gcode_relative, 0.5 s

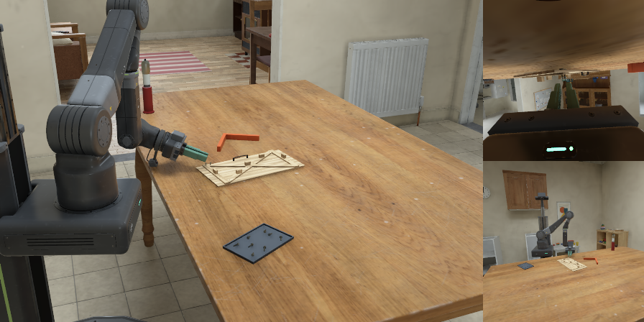R 331 336 801, 94 -12 -33, 13 99 0, 10. Base. Camera 396 -1154 1420, 3 92 -39, 100 -3 0

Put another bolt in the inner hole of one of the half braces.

G91 G1 X0.8 Y-0.3 Z26.3
